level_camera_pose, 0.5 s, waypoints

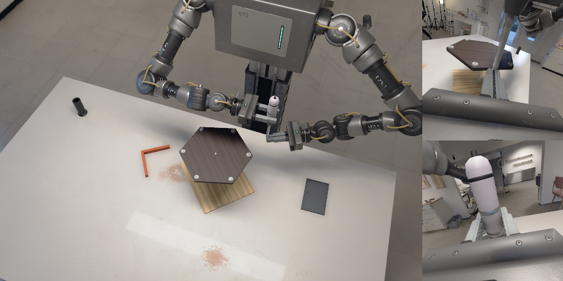R 197 1018 789, 95 0 -32, -32 0 -95, 34. L 194 1166 792, -99 15 -3, -4 -1 100, 2. Base. Camera 1402, -2 83 56, 100 3 0
R549754447595500468468500405034 L548791448401515497496499600002 B500500500

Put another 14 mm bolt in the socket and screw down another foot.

R549754447595500468468500405000 L548790448401515497496499600004
